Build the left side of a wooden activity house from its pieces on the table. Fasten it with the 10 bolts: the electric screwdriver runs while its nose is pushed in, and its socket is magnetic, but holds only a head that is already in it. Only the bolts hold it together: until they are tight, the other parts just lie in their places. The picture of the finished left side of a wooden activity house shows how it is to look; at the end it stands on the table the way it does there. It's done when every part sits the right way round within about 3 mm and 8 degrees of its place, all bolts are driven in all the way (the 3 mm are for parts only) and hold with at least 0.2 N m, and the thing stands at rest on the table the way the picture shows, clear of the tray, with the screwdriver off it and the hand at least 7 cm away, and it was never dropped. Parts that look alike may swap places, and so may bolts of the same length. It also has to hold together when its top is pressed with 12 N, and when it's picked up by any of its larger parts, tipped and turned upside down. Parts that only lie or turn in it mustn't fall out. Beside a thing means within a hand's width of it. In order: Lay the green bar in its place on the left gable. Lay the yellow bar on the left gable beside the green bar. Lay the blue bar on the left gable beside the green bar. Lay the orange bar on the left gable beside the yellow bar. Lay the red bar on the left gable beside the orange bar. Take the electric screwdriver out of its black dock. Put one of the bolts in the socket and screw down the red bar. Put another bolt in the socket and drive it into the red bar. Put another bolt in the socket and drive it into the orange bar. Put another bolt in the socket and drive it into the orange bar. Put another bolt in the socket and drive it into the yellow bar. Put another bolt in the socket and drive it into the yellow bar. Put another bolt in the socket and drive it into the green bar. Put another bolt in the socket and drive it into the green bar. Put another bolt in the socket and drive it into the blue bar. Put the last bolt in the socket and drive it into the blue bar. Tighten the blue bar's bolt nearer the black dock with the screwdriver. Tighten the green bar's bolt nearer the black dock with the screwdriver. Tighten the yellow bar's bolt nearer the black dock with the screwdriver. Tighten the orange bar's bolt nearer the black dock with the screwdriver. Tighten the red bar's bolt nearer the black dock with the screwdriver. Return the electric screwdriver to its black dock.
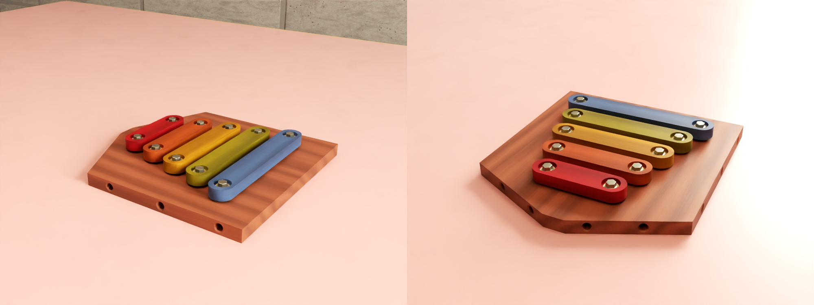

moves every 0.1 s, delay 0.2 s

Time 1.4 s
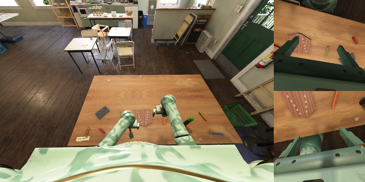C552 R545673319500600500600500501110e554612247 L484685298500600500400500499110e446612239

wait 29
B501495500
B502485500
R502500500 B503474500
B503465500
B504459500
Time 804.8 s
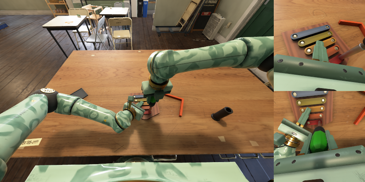C552 R516595307500600502598500519034e588529301 L506625322549550572582500443000e413571293

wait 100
R500503500
R500501500
R500498500
R501495500
R501492499
R500487499
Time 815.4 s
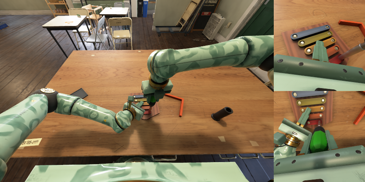C552 R516594306500600502598500519034e588528301 L506625322549550572582500443000e413571293

R500481499 L499500499
R500477499 L498497498
R505474499 L496488495
R510472499 L492479491
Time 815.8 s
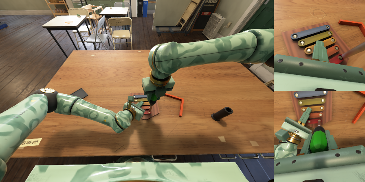C552 R516589306500600502598500519034e588525300 L506625321549550571582500443000e413571293

R521473499e521489487 L484473489500501500500e480484501
R531475499 L476472491500502500500
R539477498 L466474498500504500500
R543477497 L459478504500505500500
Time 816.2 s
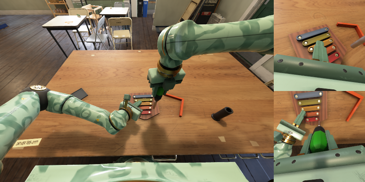C552 R523578306499600502598500519034e593518297 L501616318550550571582500442000e408567293

R545479496 L454480507500505500500
R546481497 L453482508500506500500
R547485497 L455483509500506500500
R549488496 L459485508500505500500e463468467
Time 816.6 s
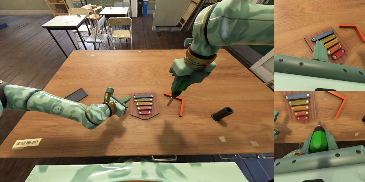C552 R540569305499600502598501519034e609515285 L484607320554550567578500437000e390553288

R550492496 L468488506500504500500
R551495497 L478492504500503500500
R551497497 L489496502
R551497497
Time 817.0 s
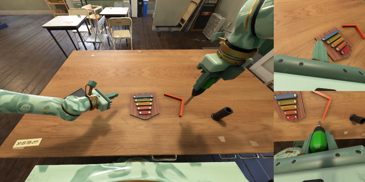C552 R561565304499600502598501519034e622518269 L469602323559550563573500432000e374541275

R552496497
R551496496
R551496497
R550496497
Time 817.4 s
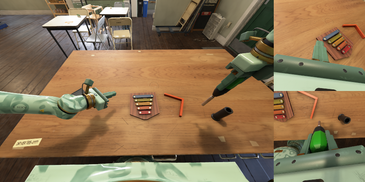C552 R581564302499600502598501519034e631524253 L467601323560550563573500431000e372539272

R550496497
R550496496
R547497496
R541499497
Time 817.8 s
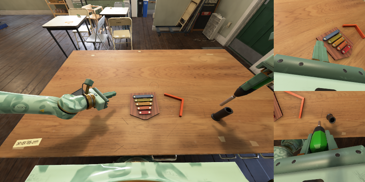C552 R602562301499600502598501519034e635530240 L467601323560550563573500431000e372539272

R529502498
R517505499
R508505499
R503503499
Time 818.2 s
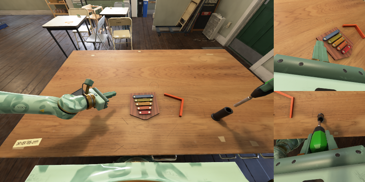C552 R617563300499600502598501519034e635533234 L467601323559550563573500431000e372539272

R500501499
hold
hold
hold
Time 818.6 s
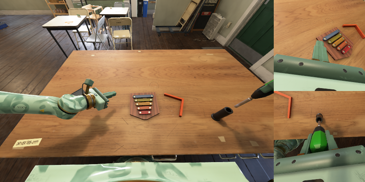C552 R618565300499600502598500519034e635534233 L467601323559550563573500431000e372539272

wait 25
R500501500
R499504500
R499510500
R499514500
R500518500
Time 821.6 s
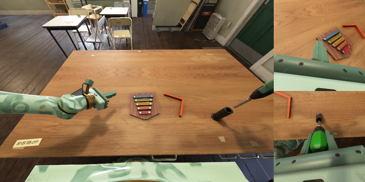C552 R618566300500600502598500519034e635534233 L467601323559550563573500431000e372539272

R500519499
R499521499e500507495
R499524499
R500528499
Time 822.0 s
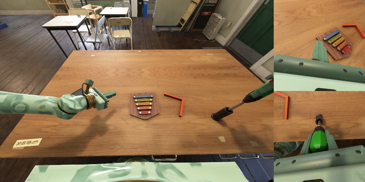C552 R618574300500600502598500519034e635535231 L467601323559550563573500431000e372539272

R500529500
R499528499
R499526499
R500520499
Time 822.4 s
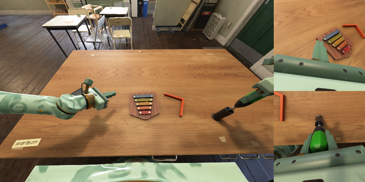C552 R618586300500600502598500519034e635536229 L467600323559550563573500431000e372539272

R500514499
R500510499
R500508499
R500506499
